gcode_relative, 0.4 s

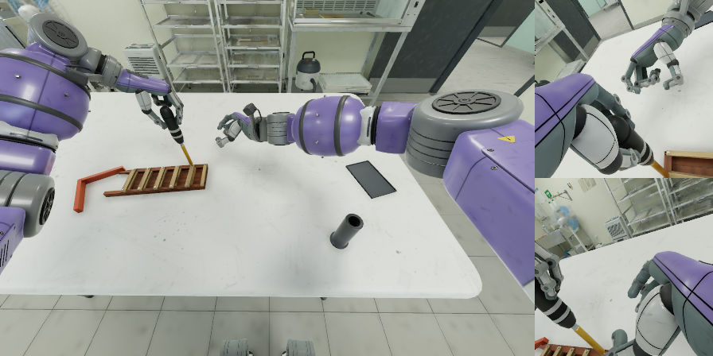R 630 154 904, -9 87 -49, 99 11 0, 28, tips 16 17 107, 16 77 107, 6 43 74, -10 40 66. L 623 267 958, -2 -11 -99, -58 81 -8, 22, tips 15 -25 124, 24 -62 125, 6 -61 125, -10 -43 56. Base. Head 0 50. Camera 183 0 1236, 64 0 -77, 0 -100 0

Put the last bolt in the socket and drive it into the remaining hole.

T1 G91 G1 X0.0 Y0.0 Z0.0 A0.0 B0.0 C0.0 S28.6
T2 G91 G1 X0.0 Y0.0 Z0.0 A0.0 B0.0 C0.0 S6.8
